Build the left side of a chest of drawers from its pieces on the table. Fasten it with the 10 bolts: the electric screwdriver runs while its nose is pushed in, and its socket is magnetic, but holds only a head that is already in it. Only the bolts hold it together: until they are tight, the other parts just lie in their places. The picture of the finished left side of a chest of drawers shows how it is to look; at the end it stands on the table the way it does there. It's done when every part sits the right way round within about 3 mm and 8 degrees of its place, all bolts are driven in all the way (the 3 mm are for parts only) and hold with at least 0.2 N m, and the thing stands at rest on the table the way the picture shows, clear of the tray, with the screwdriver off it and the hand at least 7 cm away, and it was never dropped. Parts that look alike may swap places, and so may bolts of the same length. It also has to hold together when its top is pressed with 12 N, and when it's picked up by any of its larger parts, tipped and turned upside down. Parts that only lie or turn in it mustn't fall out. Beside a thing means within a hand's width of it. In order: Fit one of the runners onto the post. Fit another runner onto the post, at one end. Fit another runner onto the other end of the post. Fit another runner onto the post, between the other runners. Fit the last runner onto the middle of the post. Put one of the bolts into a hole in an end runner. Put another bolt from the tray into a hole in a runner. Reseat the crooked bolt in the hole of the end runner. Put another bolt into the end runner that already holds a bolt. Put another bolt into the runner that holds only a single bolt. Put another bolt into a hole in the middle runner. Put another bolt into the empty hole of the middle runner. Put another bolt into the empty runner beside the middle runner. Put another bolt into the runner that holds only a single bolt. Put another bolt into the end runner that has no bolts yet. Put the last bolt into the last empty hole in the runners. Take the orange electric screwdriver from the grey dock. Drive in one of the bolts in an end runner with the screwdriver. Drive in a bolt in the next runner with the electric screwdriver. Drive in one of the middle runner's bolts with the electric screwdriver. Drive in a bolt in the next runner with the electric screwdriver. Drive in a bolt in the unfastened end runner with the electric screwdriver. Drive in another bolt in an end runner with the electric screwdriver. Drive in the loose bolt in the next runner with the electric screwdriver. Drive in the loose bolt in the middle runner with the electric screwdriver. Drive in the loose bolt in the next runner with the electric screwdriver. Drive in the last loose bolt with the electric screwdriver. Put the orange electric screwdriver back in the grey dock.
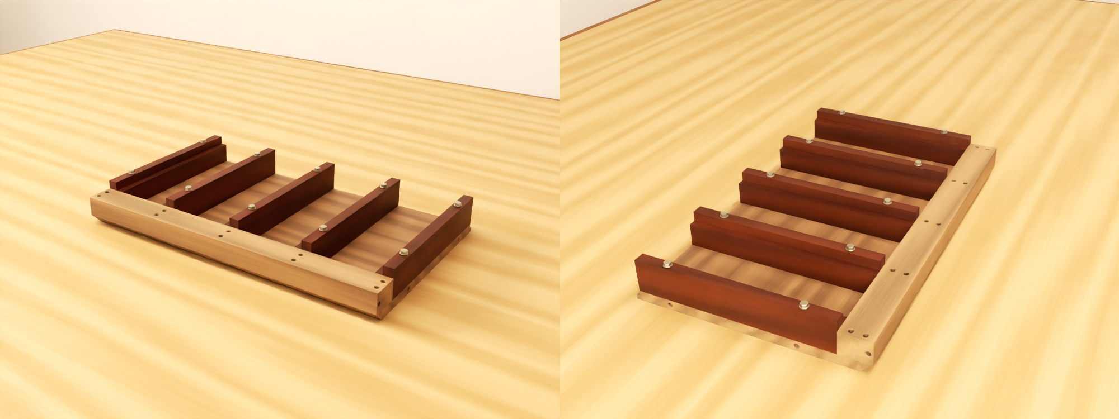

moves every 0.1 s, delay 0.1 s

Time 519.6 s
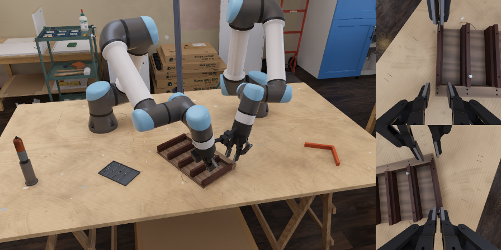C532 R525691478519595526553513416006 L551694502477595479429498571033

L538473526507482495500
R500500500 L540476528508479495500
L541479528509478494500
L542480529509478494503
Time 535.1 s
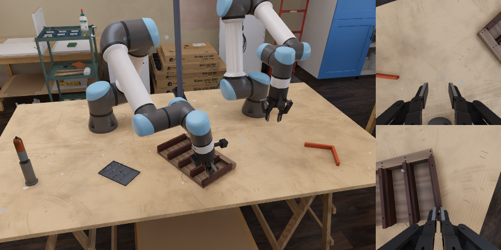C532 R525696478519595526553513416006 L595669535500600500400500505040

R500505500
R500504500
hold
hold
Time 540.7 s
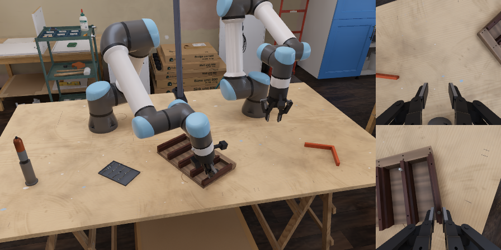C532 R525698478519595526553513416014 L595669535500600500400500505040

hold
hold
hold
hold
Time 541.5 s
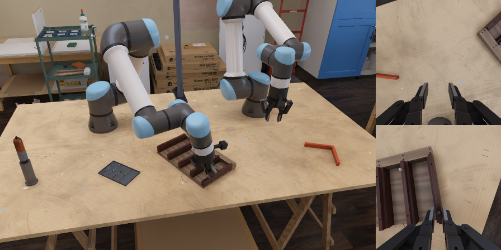C532 R525698478519595526553513416014 L595669535500600500400500505040

hold
hold
hold
hold
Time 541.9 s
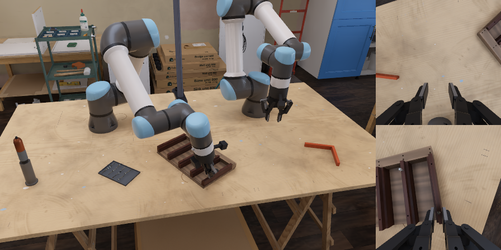C532 R525698478519595526553513416014 L595669535500600500400500505040

hold
hold
hold
hold
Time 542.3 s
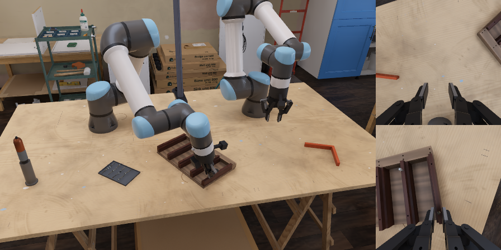C532 R525698478519595526553513416014 L595669535500600500400500505040

hold
hold
hold
hold
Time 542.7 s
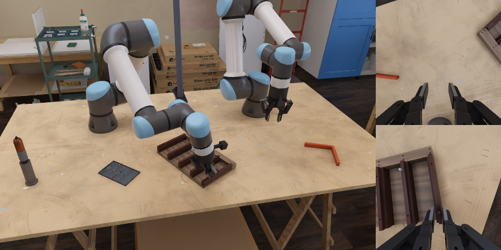C532 R525698478519595526553513416014 L595669535500600500400500505040

hold
hold
hold
hold
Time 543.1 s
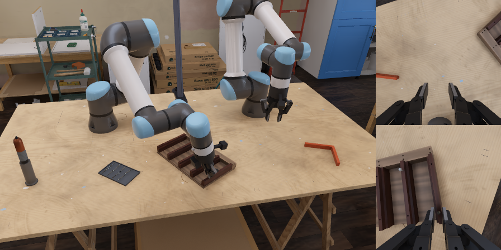C532 R525698478519595526553513416014 L595669535500600500400500505040

hold
hold
hold
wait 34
R500496500
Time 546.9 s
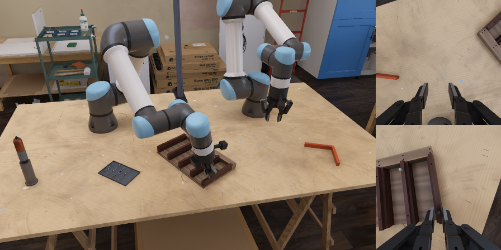C532 R525698478519595526553513416014 L595669535500600500400500505040

R499487500
R493477500499495501500
R479471501497483503500
R467473502495472505500
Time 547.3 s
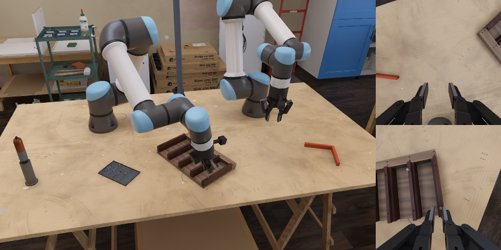C532 R522691478516595526558512419014 L595669535500600500400500505040

R460480502493465506500
R458490502491461506500
R460495501490459505500
R462499501490458503503
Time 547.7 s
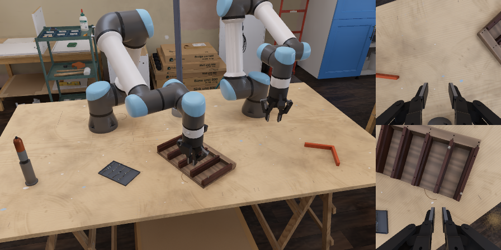C532 R505684479498598518590510458014 L595669535500600500400500505040

R466501502490459502500
R467502502489459500495
R468502501488460499500
R469502501489460497500
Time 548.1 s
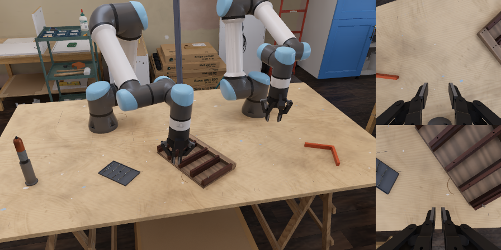C532 R491684479492600499598508516013 L595669535499600500400500505040

R471503501490459495500
R470504502491459494500
R471504503493460493500
R471503503494459491500
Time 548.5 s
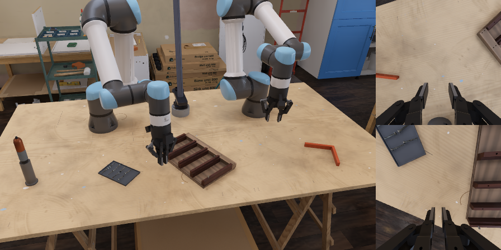C532 R478685480506599484572506569013 L595669535499600500400499505040

R471504502495460491503
R471505502497460490500
R473505502499461490494
R473505502500462490500
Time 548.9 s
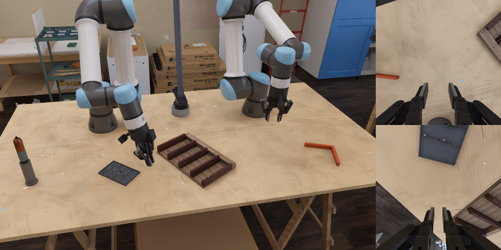C532 R466687481530595489521504598016 L595669535499600499400499505040

R471506502502462491500
R469508502504462491500
R467509504505461491500
R464512505506460492500
